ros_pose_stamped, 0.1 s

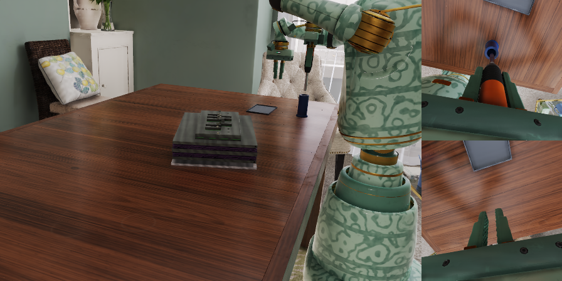R 449 -302 131, 0 0 -100, 100 -9 0, 14. L 301 -148 216, 1 2 -100, 0 -100 -2, 30. Base. Camera 107 1447 391, 33 -89 -31, -93 -36 4
right_pose: {position: {x: 0.4495, y: -0.3025, z: 0.1306}, orientation: {x: -0.740, y: -0.673, z: 0.000, w: 0.003}}
right_gripper: {position: 0.0140}
left_pose: {position: {x: 0.3010, y: -0.1476, z: 0.2156}, orientation: {x: -1.000, y: -0.001, z: -0.005, w: 0.010}}
left_gripper: {position: 0.0301}
base: {forward: 0.0000, left: 0.0000, turn_left: 0.000}

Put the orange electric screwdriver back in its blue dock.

right_pose: {position: {x: 0.4495, y: -0.3022, z: 0.1306}, orientation: {x: -0.740, y: -0.673, z: 0.000, w: 0.002}}
left_pose: {position: {x: 0.3006, y: -0.1468, z: 0.1992}, orientation: {x: -1.000, y: -0.001, z: -0.004, w: 0.010}}
left_gripper: {position: 0.0000}
base: {forward: 0.0000, left: -0.0001, turn_left: 0.000}
